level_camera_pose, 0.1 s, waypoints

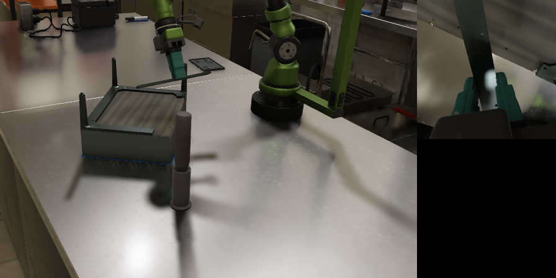R -60 438 1270, 26 89 -38, -31 45 84, 25. Camera 604, 2 44 90, 100 -5 0
R485609568526589462469545584025

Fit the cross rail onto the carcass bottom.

R486612565524593471449537577000
